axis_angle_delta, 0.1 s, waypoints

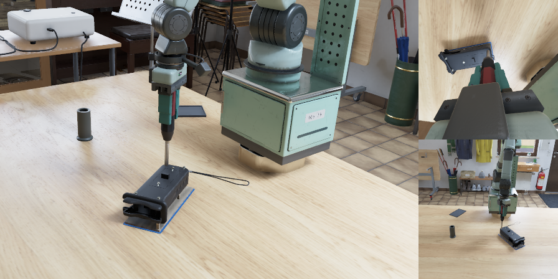R 348 -25 951, 0 0 -100, -85 -53 0, 30. Camera 1019 914 1405, -59 -70 -40, -78 63 6

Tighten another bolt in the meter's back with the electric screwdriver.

position: -0.1 0.2 -0.4; rotation: -0.32 0.06 0.94 0.8; gripper: 0.0
